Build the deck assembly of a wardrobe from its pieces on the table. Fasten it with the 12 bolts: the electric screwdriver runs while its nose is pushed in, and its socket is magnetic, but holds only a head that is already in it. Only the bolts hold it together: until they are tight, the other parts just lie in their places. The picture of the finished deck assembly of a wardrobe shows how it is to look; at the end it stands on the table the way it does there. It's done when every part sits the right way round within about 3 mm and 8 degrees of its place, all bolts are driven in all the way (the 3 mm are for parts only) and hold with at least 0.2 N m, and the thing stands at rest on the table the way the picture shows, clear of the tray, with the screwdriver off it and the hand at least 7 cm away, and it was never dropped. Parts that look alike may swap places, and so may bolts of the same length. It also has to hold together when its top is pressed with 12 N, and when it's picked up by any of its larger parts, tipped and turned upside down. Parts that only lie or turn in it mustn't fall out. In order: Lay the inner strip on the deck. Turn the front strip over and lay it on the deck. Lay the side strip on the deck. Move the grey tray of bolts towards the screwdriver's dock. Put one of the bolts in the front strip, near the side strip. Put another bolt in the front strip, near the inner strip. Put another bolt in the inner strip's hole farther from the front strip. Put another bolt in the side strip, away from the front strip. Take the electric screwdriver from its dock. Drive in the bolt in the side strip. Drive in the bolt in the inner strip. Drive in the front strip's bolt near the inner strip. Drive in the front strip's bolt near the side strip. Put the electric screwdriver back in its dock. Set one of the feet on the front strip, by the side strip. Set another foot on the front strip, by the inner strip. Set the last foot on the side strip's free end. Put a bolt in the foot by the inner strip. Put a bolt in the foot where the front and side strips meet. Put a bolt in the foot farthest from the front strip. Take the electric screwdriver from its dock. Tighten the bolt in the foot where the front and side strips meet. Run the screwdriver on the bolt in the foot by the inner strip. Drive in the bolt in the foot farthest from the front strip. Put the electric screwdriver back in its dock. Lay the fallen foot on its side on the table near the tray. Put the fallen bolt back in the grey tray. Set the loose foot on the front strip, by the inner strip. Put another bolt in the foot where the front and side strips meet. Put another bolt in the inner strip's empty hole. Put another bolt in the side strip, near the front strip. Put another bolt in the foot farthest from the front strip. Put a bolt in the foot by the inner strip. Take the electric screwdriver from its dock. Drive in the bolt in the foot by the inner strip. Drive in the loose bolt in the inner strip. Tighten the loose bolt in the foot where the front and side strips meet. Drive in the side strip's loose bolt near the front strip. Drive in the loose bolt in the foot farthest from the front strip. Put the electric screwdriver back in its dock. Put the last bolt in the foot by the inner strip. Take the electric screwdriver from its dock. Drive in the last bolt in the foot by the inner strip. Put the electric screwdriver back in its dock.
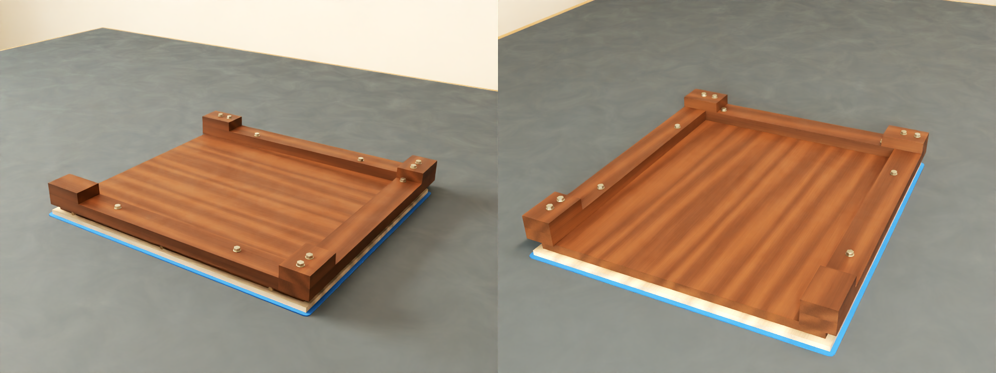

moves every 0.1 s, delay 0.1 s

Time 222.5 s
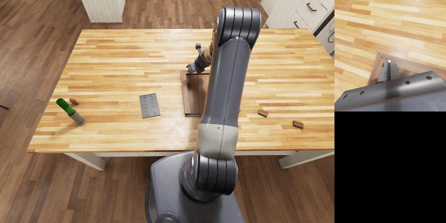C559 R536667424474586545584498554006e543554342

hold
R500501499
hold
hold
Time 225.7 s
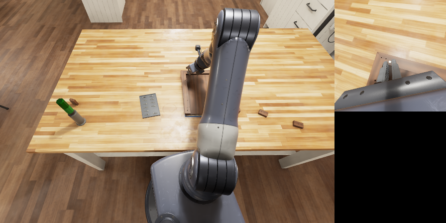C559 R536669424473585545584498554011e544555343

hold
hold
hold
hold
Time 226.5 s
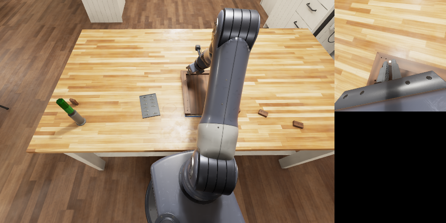C559 R536669424473585545584498554011e544555343

hold
hold
hold
hold
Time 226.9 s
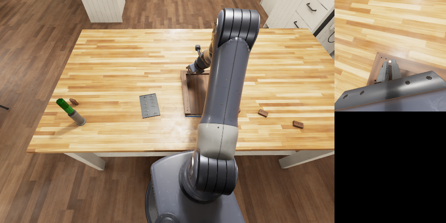C559 R536669424473585545584498554011e544555343

hold
hold
hold
hold
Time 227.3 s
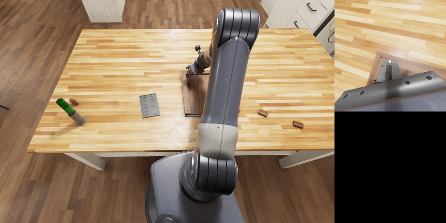C559 R536669424473585545584498554011e544555343

hold
hold
hold
hold
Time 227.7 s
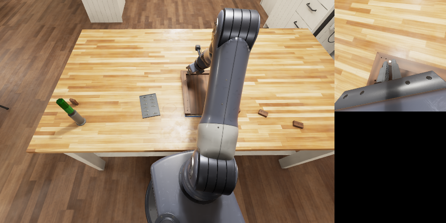C559 R536669424473585545584498554011e544555343

hold
hold
hold
hold
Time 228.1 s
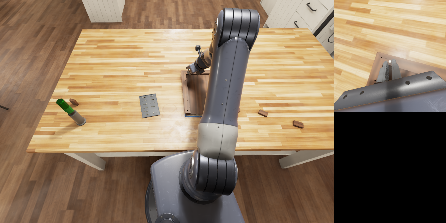C559 R536669424473585545584498554011e544555343

hold
hold
hold
hold
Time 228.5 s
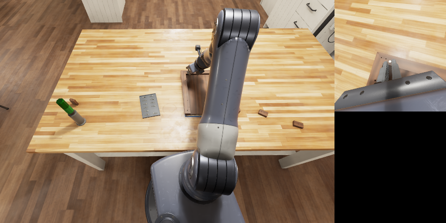C559 R536669424473585545584498554011e544555343

hold
hold
hold
hold
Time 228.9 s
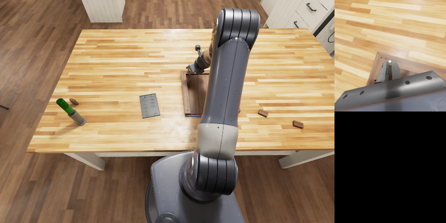C559 R536669424473585545584498554011e544555343

hold
hold
hold
hold
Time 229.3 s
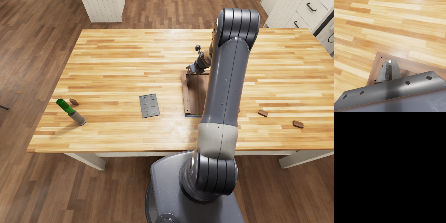C559 R536669424473585545584498554011e544555343

hold
hold
hold
hold
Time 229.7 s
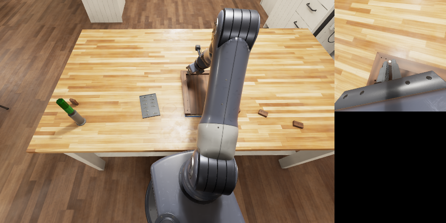C559 R536669424473585545584498554011e544555343

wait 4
R500496499
R499493498500501500500
R497490495498503502500
R493489490495506506500
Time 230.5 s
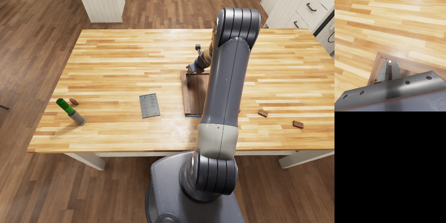C559 R536668424473585545585498553011e543554342

R486489483491511511500
R479491476486515515500
R474493469482520518500
R472496464479523519500
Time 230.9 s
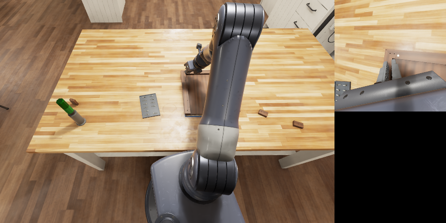C559 R530664417467586538591518538011e542550339

R473498463477523519500
R472500462475524519500
R472500464475524517500
R471500464474524516500
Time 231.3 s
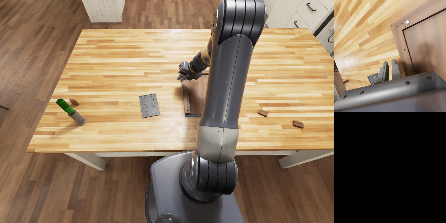C559 R518663401453586522587549493011e540547336

R471500464473524515500
R471499463472523514500
R471499463472522513500
R470500462471522512500
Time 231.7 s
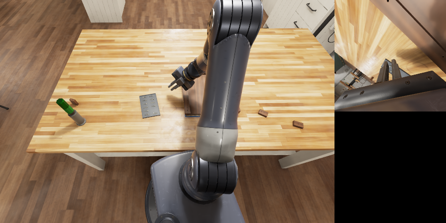C559 R505663386440580507563553443011e537546335

R472504464470522510500
R474508465470521510500
R477511468472519508500
R480512472476515507500
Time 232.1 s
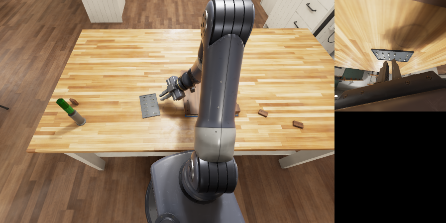C559 R492665370428569496531526409011e534547337

R485509480483510505500
R491506488490507503500
R496503494495504501500
hold
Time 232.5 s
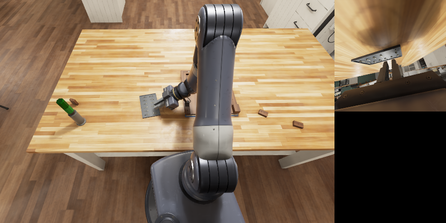C559 R486669361422562491513501401011e532552341

hold
hold
hold
hold
hold
R500499499
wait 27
R497500499
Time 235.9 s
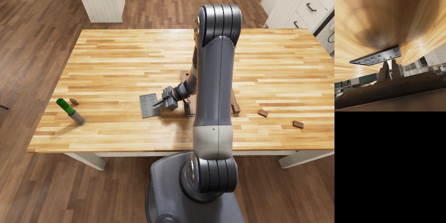C559 R485669361422562491512500401011e532552341

R491501498
R484504497
R480507497
R482507497
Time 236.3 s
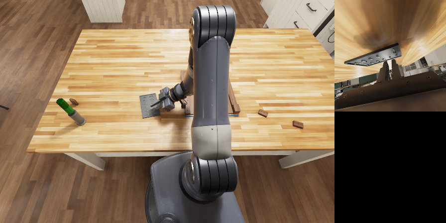C559 R480671360422562491512500401011e529553342

R487507497
R493506498
R497506499
R499505500
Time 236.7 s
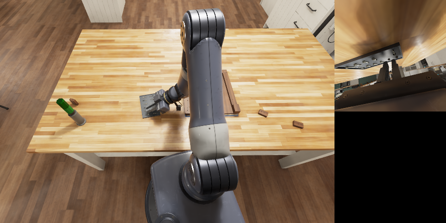C559 R475674359422562491512500401011e524555343

R499503499
hold
hold
hold
R500500499500500500489
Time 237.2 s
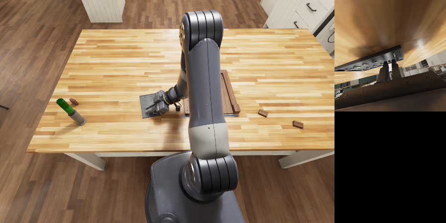C559 R475675359422562491512500401011e523557344

hold
hold
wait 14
R500499500
R501496501
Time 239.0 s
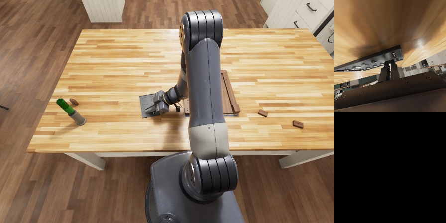C559 R475675359422562491512500401006e523557344

R502492502
R506488503502499499500
R512485506505497498500
R521484511508495496500
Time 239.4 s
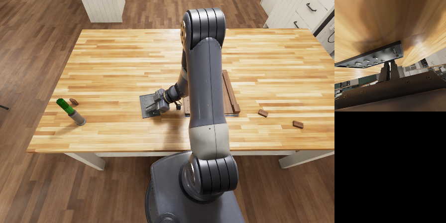C559 R476671360423563491513502401006e525552341

R531484517512493494500
R539485523515491492500
R543488526516490490500
R543493526516490489500
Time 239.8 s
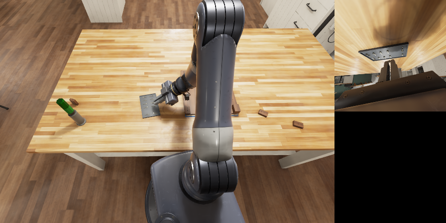C559 R488665367429570495523517404006e531547336

R544497526517490488500
R546498528517489487500
R547498529516489487500
R548500528516489487500
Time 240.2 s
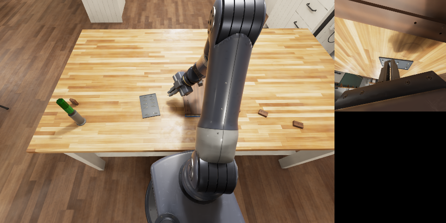C559 R507663379442581504542534416006e538544333

R548501527516488486500
R548501527516488485500
R547501528515489485500
R546502528514489484500
